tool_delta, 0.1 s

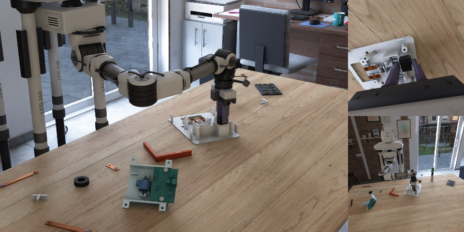R 179 704 1726, 0 100 0, 39 0 -92, 33. Base. Camera 779, 0 37 93, 100 0 0

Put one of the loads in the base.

R500500494
